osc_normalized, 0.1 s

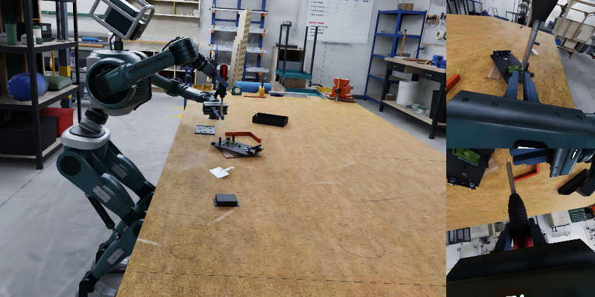R 477 32 262, 78 14 -61, -17 98 0, 34. L 466 53 107, 25 -95 -21, -97 -25 0, 12. Base. Camera 433 -1713 511, 3 95 -30, 100 -1 6

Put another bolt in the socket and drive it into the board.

[0.013, -0.103, -0.027, 0.000, 0.000, 0.000, 1.00, -0.010, 0.026, 0.013, -0.062, -0.009, -0.020, 0.79, 0.000, 0.000, 0.000]
